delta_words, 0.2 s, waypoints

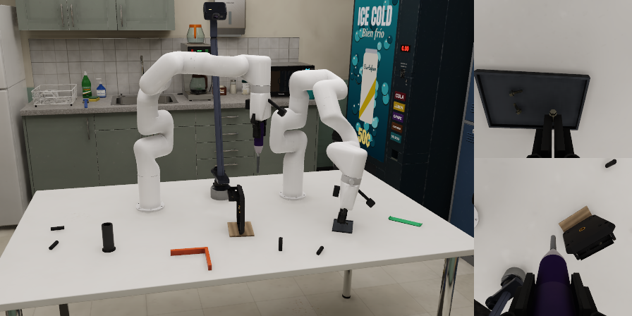R 88 402 1748, 0 100 0, -47 0 -88, 35. L 417 734 1685, -15 99 2, -21 -1 -98, 2. Camera 785, 0 28 96, 100 0 0

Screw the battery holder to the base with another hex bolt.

R right 10 down 7 tipaway 0 close 35 L left 19 up 16 away 4 tipnear 2 cw 11 tipleft 4 close 2
